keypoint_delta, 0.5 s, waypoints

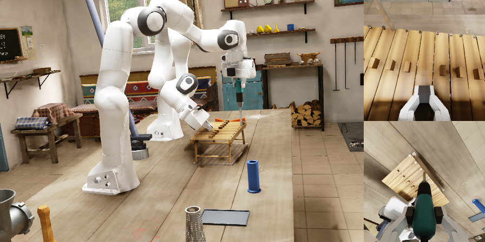R 235 272 1876, 0 100 -1, 52 -1 -86, 31. L 85 448 1837, 70 69 -19, -25 -1 -97, 0. Camera 579, -2 22 98, 100 9 0

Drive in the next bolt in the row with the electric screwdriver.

R500505499515499475483500528 L500504501499502496501502505
